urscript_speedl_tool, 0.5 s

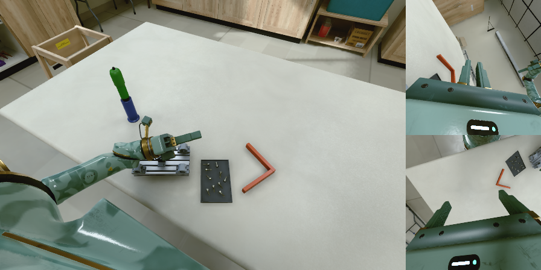R 309 136 94, 0 100 1, -87 0 50, 110. L -17 457 353, 96 -14 23, 2 -82 -57, 14. Base. Camera 603, 0 79 61, 100 0 0

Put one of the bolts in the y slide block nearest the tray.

speedl(in_tool([0.000, 0.000, 0.000, 0.00, 0.00, 0.00]), a=5) # right
rq_move(0) # right
speedl(in_tool([-0.061, -0.002, 0.048, -0.06, -1.08, -0.30]), a=5) # left
rq_move(224) # left
set_base([0.000, 0.000, 0.000])
